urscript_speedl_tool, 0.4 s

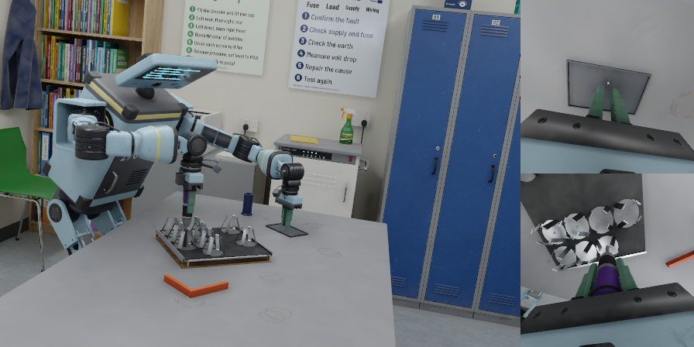R -180 489 1763, 1 100 0, 44 -1 -90, 33. L 168 618 2147, 0 100 0, -59 -1 81, 13. Base. Camera 649, 2 20 98, 99 -11 0

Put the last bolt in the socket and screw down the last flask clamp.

speedl(in_tool([0.000, -0.001, -0.052, 0.00, 0.00, 0.00]), a=5) # right
rq_move(255) # right
speedl(in_tool([0.013, -0.002, 0.001, 0.00, 0.01, -0.92]), a=5) # left
rq_move(218) # left
set_base([0.000, 0.000, 0.000])
